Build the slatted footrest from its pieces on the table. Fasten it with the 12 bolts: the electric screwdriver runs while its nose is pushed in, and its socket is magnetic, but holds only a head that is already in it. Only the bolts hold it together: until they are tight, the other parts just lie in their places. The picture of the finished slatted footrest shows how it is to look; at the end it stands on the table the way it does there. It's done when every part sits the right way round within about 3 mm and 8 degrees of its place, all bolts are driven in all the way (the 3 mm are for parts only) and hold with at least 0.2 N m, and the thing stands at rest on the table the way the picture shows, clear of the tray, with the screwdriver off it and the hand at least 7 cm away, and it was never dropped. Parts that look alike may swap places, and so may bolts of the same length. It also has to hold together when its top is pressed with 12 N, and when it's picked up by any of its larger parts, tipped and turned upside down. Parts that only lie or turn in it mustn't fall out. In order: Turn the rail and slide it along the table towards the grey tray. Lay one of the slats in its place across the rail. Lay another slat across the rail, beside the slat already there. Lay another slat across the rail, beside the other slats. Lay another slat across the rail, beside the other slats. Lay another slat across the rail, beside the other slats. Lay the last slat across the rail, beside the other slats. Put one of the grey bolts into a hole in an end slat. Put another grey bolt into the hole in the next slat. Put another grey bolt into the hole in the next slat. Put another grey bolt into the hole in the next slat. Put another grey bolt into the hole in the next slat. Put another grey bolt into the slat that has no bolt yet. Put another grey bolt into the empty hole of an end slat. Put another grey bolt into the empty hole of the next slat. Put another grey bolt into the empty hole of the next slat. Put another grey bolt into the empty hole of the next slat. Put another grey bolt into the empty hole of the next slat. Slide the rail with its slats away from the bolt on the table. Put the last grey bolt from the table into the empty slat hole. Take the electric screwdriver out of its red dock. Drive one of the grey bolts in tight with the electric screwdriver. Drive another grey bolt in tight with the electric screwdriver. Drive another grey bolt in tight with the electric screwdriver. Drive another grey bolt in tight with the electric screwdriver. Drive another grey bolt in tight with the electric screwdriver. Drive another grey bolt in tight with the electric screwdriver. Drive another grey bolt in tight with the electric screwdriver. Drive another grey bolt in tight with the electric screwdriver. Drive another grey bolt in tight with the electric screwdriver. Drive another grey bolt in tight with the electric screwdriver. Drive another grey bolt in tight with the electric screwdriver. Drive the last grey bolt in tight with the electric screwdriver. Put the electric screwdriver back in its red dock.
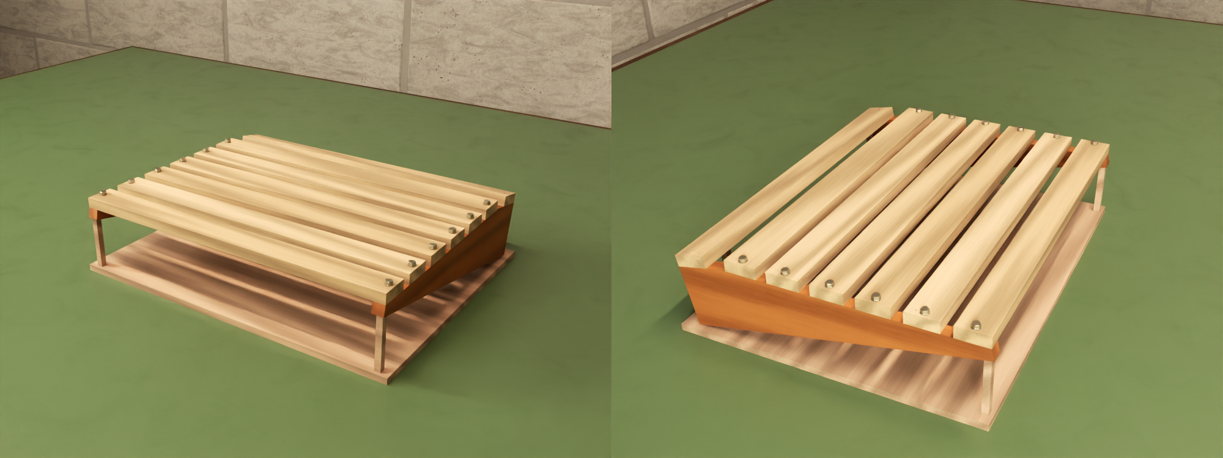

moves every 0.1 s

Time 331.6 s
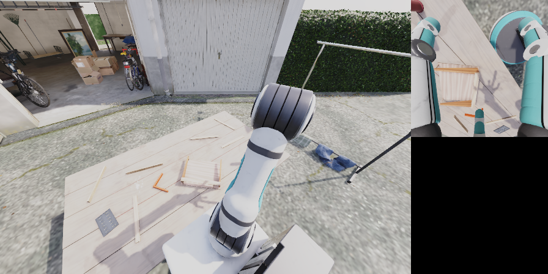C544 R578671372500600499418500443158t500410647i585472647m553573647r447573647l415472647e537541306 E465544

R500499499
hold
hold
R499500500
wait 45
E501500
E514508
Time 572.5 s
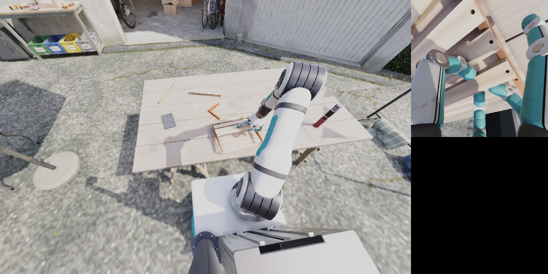C558 R583706392488599505524508403026t500478632i589471645m513517633r488516633l410471645e567564330 E492558

R499499498
R498499499
R501499500
R501499500500499501500
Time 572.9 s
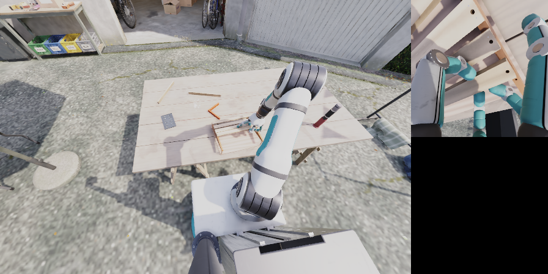C558 R583706393488599505524508403026t500478632i589471645m513517633r488516633l410471645e567564330 E492558

R499499499
hold
R500499499
R501499499
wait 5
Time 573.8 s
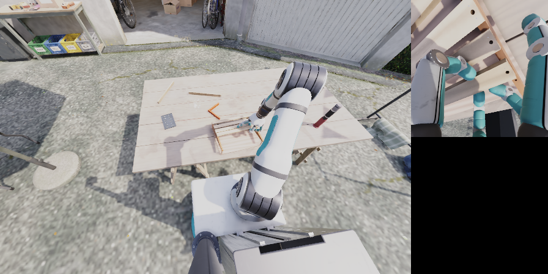C558 R583706392488599505524508403026t500478632i589471645m513517633r487516633l410471645e567564330 E492558

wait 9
Rm501496498
Rr499494497
R500499499498501499500
R500500500496501499500
R500502500497501499500m501496499
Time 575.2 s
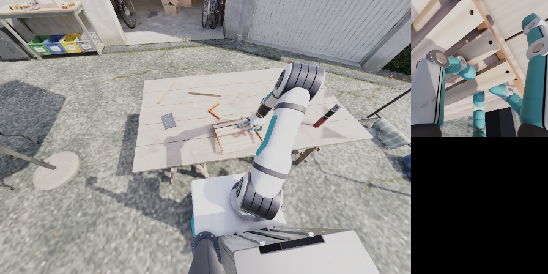C558 R583706393489599502523504403026t500478632i589471645m513516632r487516633l410471645e567565331 E492558

R500503500498500499500t500504497m501497499r500496498
Rt500501500m500499500r500499500
Rt500499500m500501500r500501500
Rm501501500r499501500
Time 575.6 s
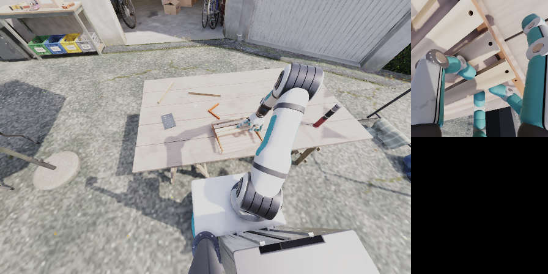C558 R583707393489599501524503403028t500477633i589471645m513518633r487517633l409471644e567566331 E492558

Rt500499500
Rt500498500m502501500r499501500
Rt500497500i502499499m502502500r498502500l500499500
Rr498502499l500499500
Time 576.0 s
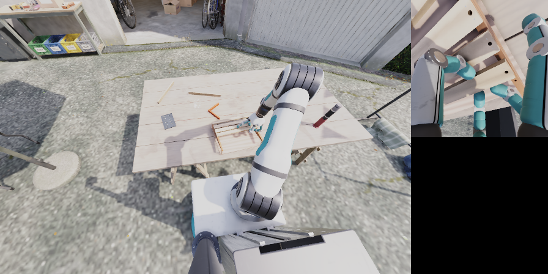C558 R583707393488599501524503403032t500477632i590471645m515519633r486519633l408470644e567566332 E492558

Rt500497500l500500501
Rt500497501r499500500l501501500
Rl502501501
R499498499t500498501l501500500
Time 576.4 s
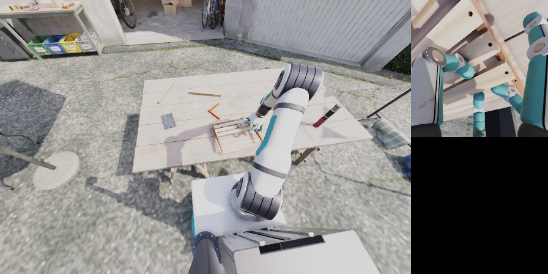C558 R583707393489599501524503403035t500474632i591470644m515520633r485520633l407470643e567566331 E492558

R499497499m500499500l502501501
R499497501t500500501
R499498503t500502500
Ri501500499l499499500
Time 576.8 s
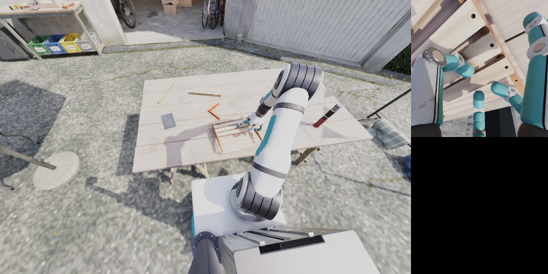C558 R583706393489599500524503403035t500474633i591470644m515520633r485519633l409471644e566566331 E492558

R500499499i504499498r500501500l496498498
R501499495m500499499
R502499492
Ri507498496l493498496
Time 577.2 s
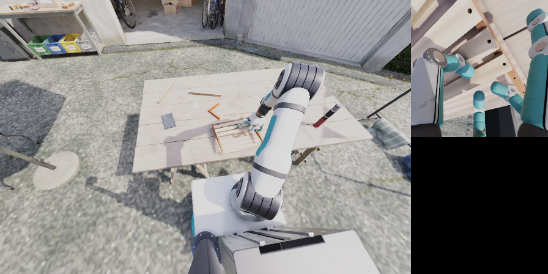C558 R583706392490599501524503403034t500475633i594469642m515520632r485520633l405469642e566565331 E492558

Rt500498500i510497494m501502500r499502500l488496492
R499498501i511496493l487496491
R499495502t500498500i510497493m501502500l489497492
R499492501t500495500i509497493m502504500r498504500l493498494
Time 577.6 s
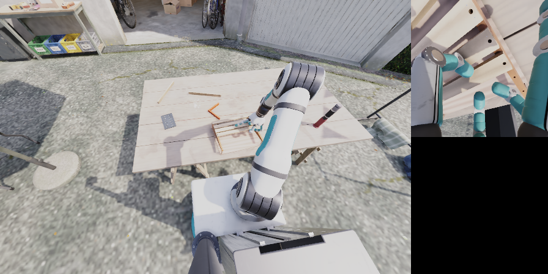C558 R583705392490599501524503403038t500473633i607465634m516521632r484522633l390465632e566565330 E492558

R498489500500499500500i507498494m502504500l496499496
R495484499500495499500t500497500l497499497
R490478499500488498500
R482472499501479497500
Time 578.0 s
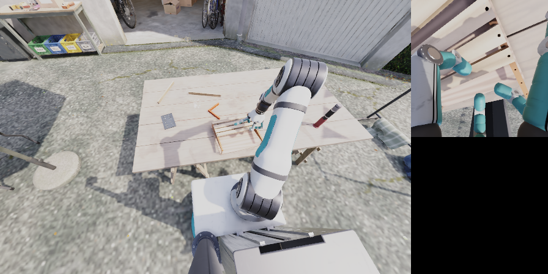C558 R580697392491600500535503407046t500469633i612464630m518525633r482525633l390464632e563560328 E492558

R476470499501473495500
R474470499501470495500l497499497
R476474499501472495500
R483480499501479496500
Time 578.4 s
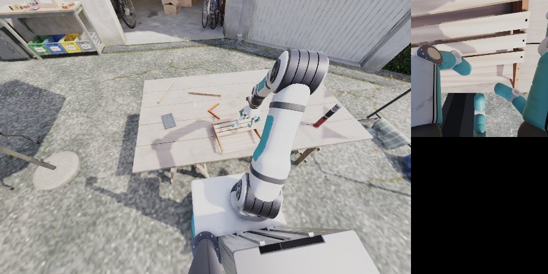C558 R570686393499600500570500429046t500469633i612464629m518525633r482525633l389464631e555552323 E492558

R489487499500486498500
hold
R499498499500498500500
hold
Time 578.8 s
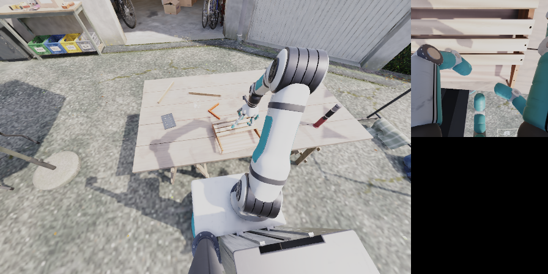C558 R569684392501600500576499435046t500469633i612464629m518525633r482525633l389464631e553550321 E492558

hold
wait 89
R500495499
R501490499
R501481499
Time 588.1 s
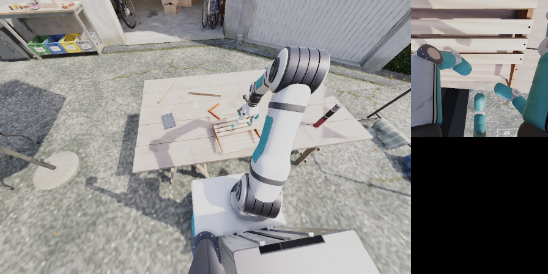C558 R569682392501600500576499435046t500469633i612464629m518525633r482525633l389464631e552549320 E492558

R500473498
R500463498
R501456498
R502456499
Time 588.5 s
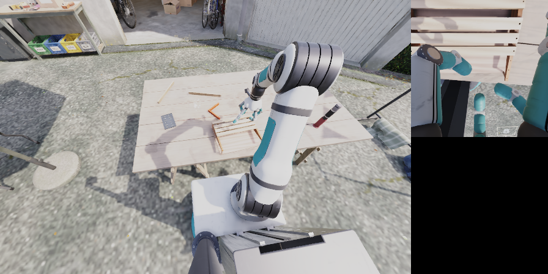C558 R569667392501600500576499435046t500469633i612464629m518525633r482525633l389464631e551543312 E492558

R501462499
R500472499
R500480500
R500489500
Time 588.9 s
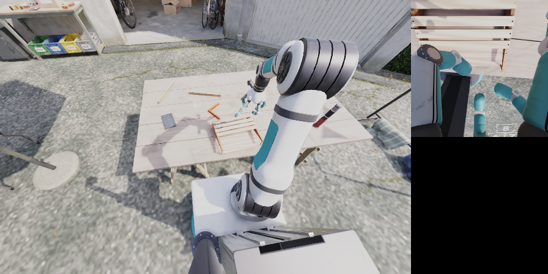C558 R569656392501600500576499435046t500469633i612464629m518525633r482525633l389464631e550540307 E492558

hold
hold
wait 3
B500499500
B500496500
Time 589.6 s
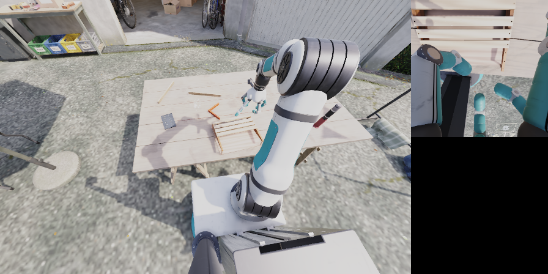C558 R569654392501600500576499435046t500469633i612464629m518525633r482525633l389464631e550540306 E492558

R501499499 B500493500
B500489500
B501486500
B501482500
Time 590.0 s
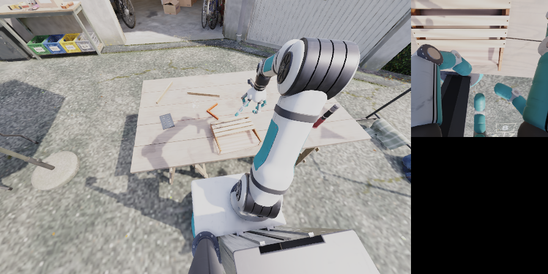C558 R569654392501600500576499435046t500469633i612464629m518525633r482525633l389464631e550540307 E492558

B501479500
B500476500
B500473500
B501469500
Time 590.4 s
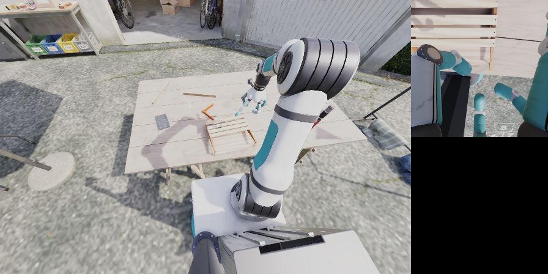C558 R569654392501600500576499435046t500469633i612464629m518525633r482525633l389464631e550540306 E492558

R501499499 B501466500
B501463500
B501460500
B501456500
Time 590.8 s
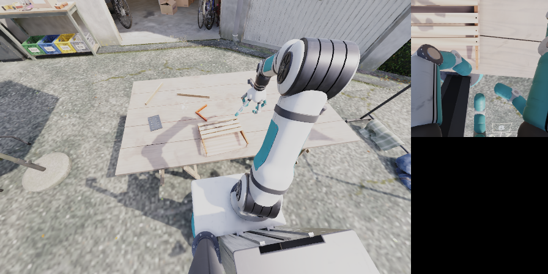C558 R569654392501600500576499435046t500469633i612464629m518525633r482525633l389464631e550540306 E492558

B501453500
B502451501
B502449501
B501446500
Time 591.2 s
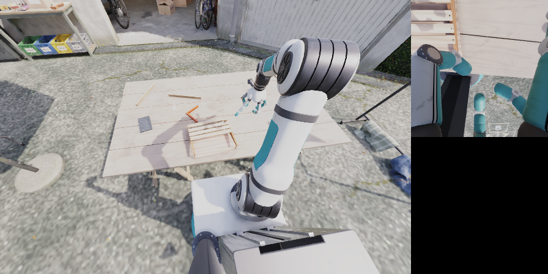C558 R569654392501600500576499435046t500469633i612464629m518525633r482525633l389464631e550540306 E492558

B501443500
B502441500
B502439500
B502437500
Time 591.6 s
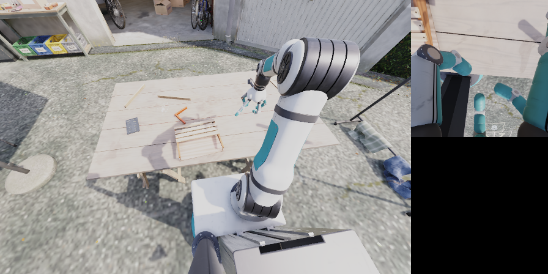C558 R569654392501600500576499435046t500469633i612464629m518525633r482525633l389464631e550540306 E492558

B502435500
B502433500
B501431500
B501429500
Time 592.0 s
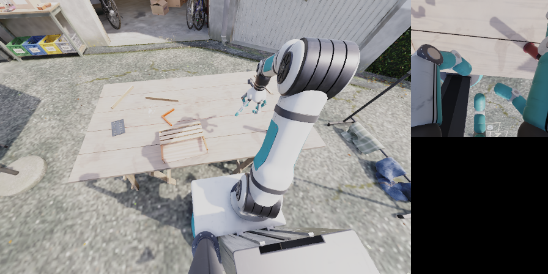C558 R569654392501600500576499435046t500469633i612464629m518525633r482525633l389464631e550540306 E492558

B502428500
B502427501
B502425501
B502424500
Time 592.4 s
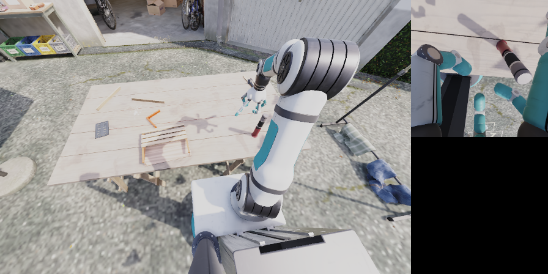C558 R569654392501600499576499435046t500469633i612464629m518525633r482525633l389464631e554540307 E492558

B502423500
B502423500
B502422500
B502422500
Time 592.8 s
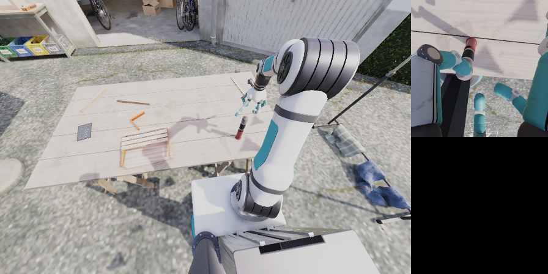C558 R569654392501600500576499435046t500469633i612464629m518525633r482525633l389464631e554540307 E492558

B503422501
B503422500
B502421500
B502421500
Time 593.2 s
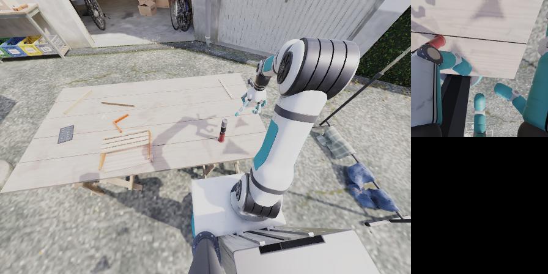C558 R569654392501600499576499435046t500469633i612464629m518525633r482525633l389464631e554540307 E492558

B502422500
B502423500
B502423501
B502424501
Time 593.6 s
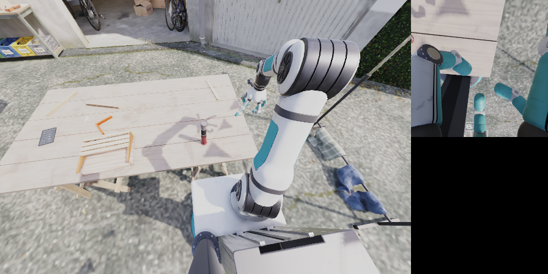C558 R569654392501600500576499435046t500469633i612464629m518525633r482525633l389464631e550540306 E492558

B502425500
B502426500
B502427500
B502429500
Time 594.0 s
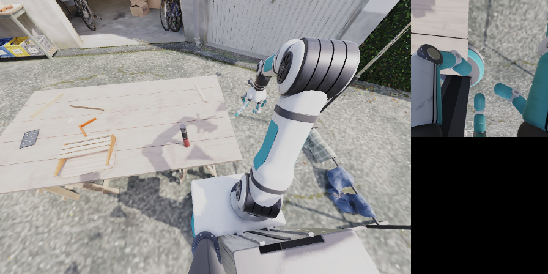C558 R569654392501600500576499435046t500469633i612464629m518525633r482525633l389464631e549540306 E492558

B502431500
B502432500
B502433500
B501435500
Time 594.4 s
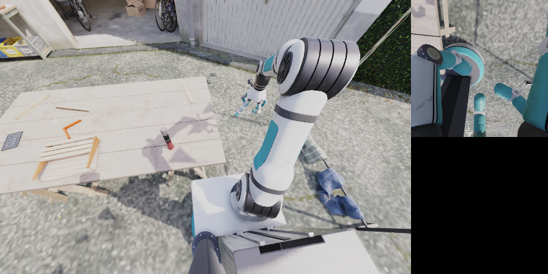C558 R569654392501600500576499435046t500469633i612464629m518525633r482525633l389464631e550540306 E492558

B501438500
B502440501
B502443501
B501445500
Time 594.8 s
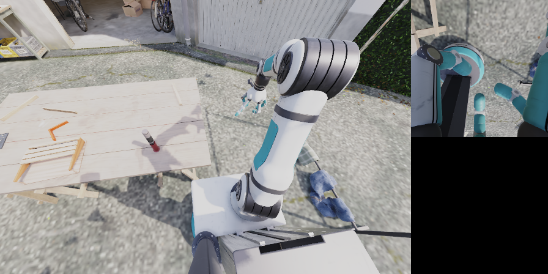C558 R569654392501600500576499435046t500469633i612464629m518525633r482525633l389464631e552540307 E492558

B501447500
B501450500
B502453500
B501456500
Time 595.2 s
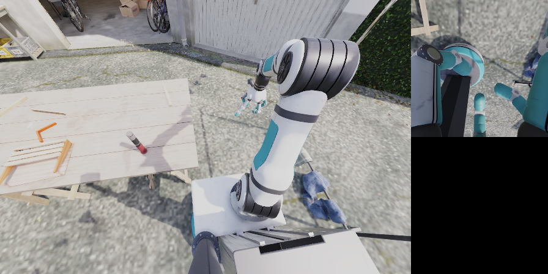C558 R569654392501600500576499435046t500469633i612464629m518525633r482525633l389464631e549540306 E492558

B501458500
B501461500
B501464500
B501468500
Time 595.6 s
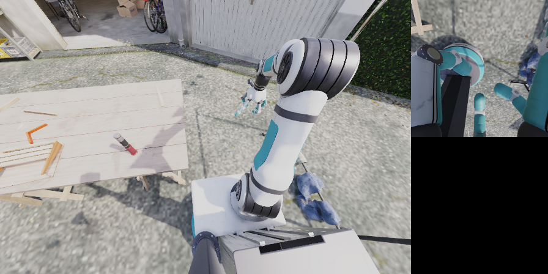C558 R569654392501600500576499435046t500469633i612464629m518525633r482525633l389464631e549540306 E492558

B501471500
B501474500
B501477500
B500481500
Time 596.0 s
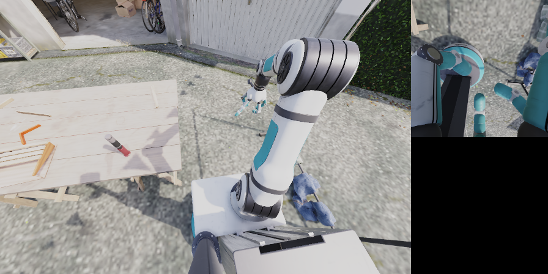C558 R569654392501600500576499435046t500469633i612464629m518525633r482525633l389464631e549540306 E492558

B500485500
B500488500
B501491500
B500494500
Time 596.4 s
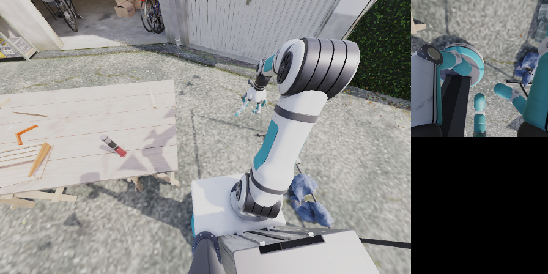C558 R569654392501600500576499435046t500469633i612464629m518525633r482525633l389464631e549540306 E492558

hold
hold
hold
hold
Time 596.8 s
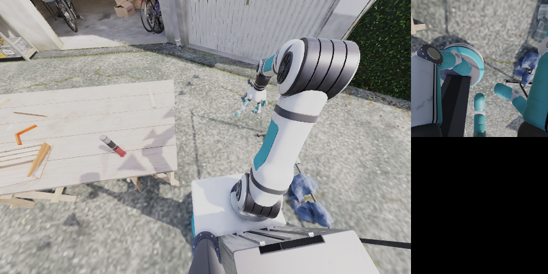C558 R569654392501600500576499435046t500469633i612464629m518525633r482525633l389464631e550540306 E492558

hold
hold
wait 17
B502500500
B506499500
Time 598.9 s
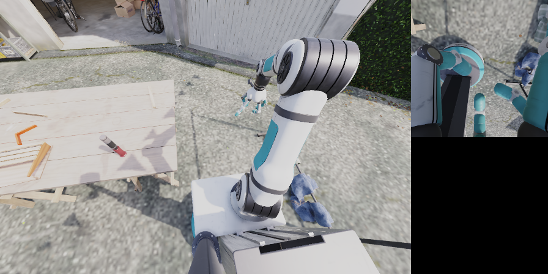C558 R569654392501600500576499435046t500469633i612464629m518525633r482525633l389464631e550540306 E492558

B511498500
B516497500
B521496500
B526496500
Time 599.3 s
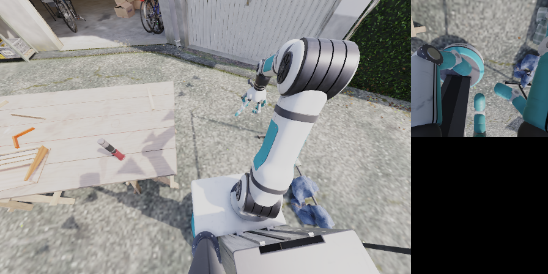C558 R569654392501600500576499435046t500469633i612464629m518525633r482525633l389464631e550540305 E492558

B529495500
B533495500
B537494501
B541493501
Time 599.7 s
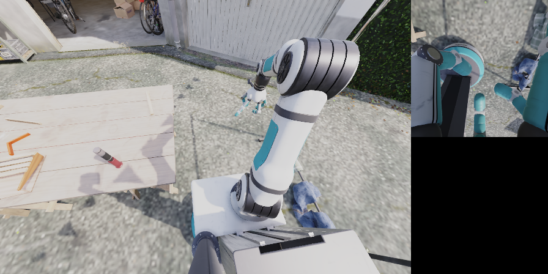C558 R569654392501600500576499435046t500469633i612464629m518525633r482525633l389464631e550540305 E492558

B544492500
B547492500
B549492500
B551492500
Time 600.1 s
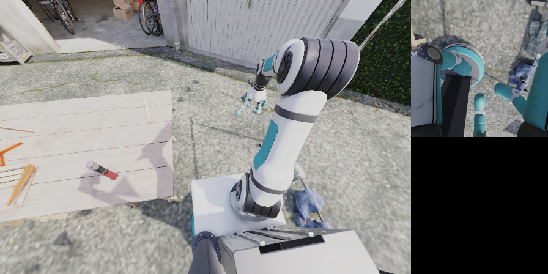C558 R569654392501600500576499435046t500469633i612464629m518525633r482525633l389464631e549540304 E492558

B553491500
B555491501
B556491501
B557490500
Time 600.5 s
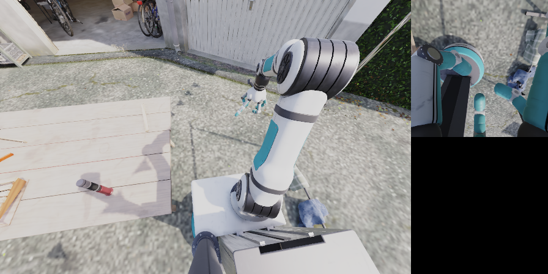C558 R569654392501600499576499435046t500469633i612464629m518525633r482525633l389464631e549540303 E492558

B557490500
B557490500
B557491500
B556491500
